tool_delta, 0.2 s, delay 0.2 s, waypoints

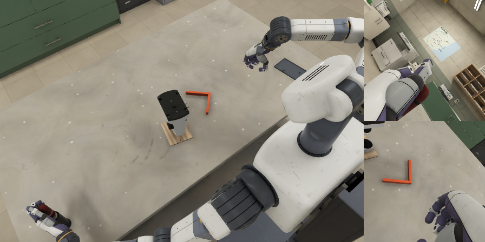R 259 871 864, 19 97 -18, -70 26 66, 15, tips 17 26 106, 17 68 108, 6 43 74, -10 40 66, -21 39 59. L -539 981 372, -10 -16 98, 99 11 12, 0, tips 64 -95 79, 23 -80 104, 5 -84 111, -14 -79 106, -32 -69 91. Base. Camera 1165, -5 81 58, 100 6 0

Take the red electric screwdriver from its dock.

R500500500500500500501t500500500i500500500m500500500r500500499l500500499 L499512502500500500500t500499500i500500500m500500500r500500500 B500499500
